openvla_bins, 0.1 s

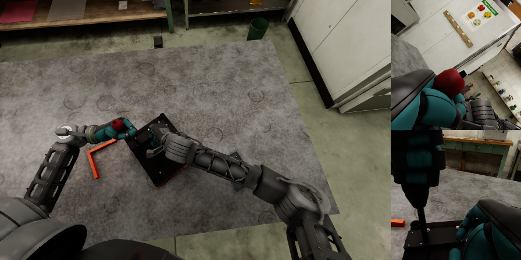R -179 45 673, -48 43 76, -24 -90 35, 7, tips 18 31 106, 18 63 108, 6 44 74, -10 40 66. L -188 31 522, 83 51 -22, -55 78 -30, 0, tips 35 -64 103, 20 -38 68, 6 -37 68, -9 -34 61. Base. Camera 737, 0 -36 -93

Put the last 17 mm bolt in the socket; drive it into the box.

128 128 128 128 128 128 18 128 128 128 128 128 128 128 128 128 128 128 128 128 128 129 128 128 128 0 128 128 128 128 128 128 128 128 128 128 128 128 128 128 128
